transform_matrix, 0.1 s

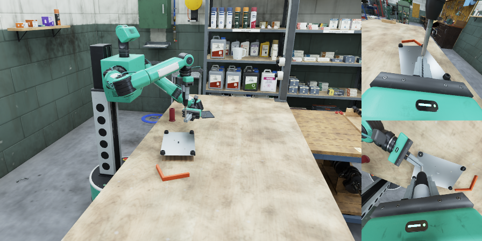R 557 -350 279, 1 0 -100, 62 -79 0, 31. L 561 -338 129, -17 -98 -14, -98 17 0, 2. Base. Camera 854 -1918 720, -19 92 -35, 98 20 0
right matrix: 0.787 0.617 0.005 0.557 0.617 -0.787 0.003 -0.350 0.006 0.001 -1.000 0.279; gripper: 0.031
left matrix: -0.027 -0.985 -0.173 0.561 -0.132 0.175 -0.976 -0.338 0.991 -0.004 -0.135 0.129; gripper: 0.002
base: 0.000 0.000 0.000

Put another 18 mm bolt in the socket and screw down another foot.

right matrix: 0.787 0.616 -0.001 0.560 0.616 -0.787 -0.002 -0.352 -0.002 0.001 -1.000 0.278; gripper: 0.021
left matrix: -0.026 -0.985 -0.171 0.561 -0.129 0.173 -0.976 -0.338 0.991 -0.003 -0.132 0.130; gripper: 0.000
